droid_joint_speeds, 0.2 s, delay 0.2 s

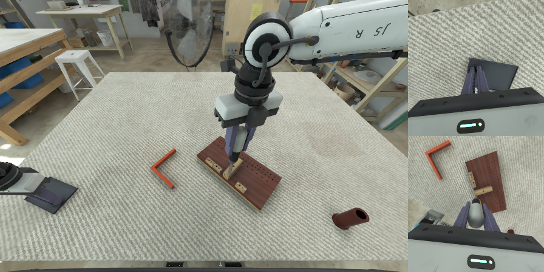R joints 119 28 -109 109 -67 78 55, 396 -90 228, 0 0 -100, 34 -94 0, 34. L joints 45 93 -72 101 -93 63 -172, 322 528 15, 0 -1 -100, 1 100 -1, 7. Torso joints 344. Base. Head 0 48. Camera 149 0 552, 67 0 -74, 0 -100 0

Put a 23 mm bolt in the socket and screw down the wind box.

[0.00, 0.00, 0.00, 0.00, 0.00, 0.00, 0.00, 1.00, 0.00, -0.01, 0.01, 0.00, -0.03, 0.03, 0.03, 1.00, 0.000, 0.000, 0.000, 0.00, 0.00, 0.00]
